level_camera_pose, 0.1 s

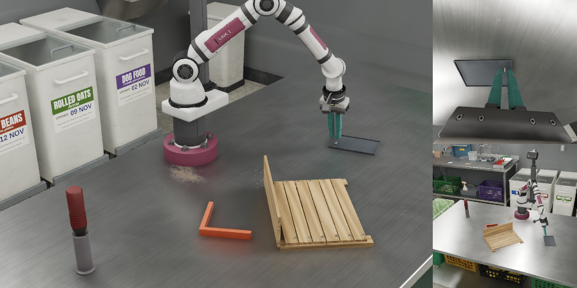R 349 908 1827, 10 98 18, -86 0 51, 10. Camera 952, -1 45 89, 100 3 0
R587727707510598518414500551010

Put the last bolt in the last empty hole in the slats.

hold
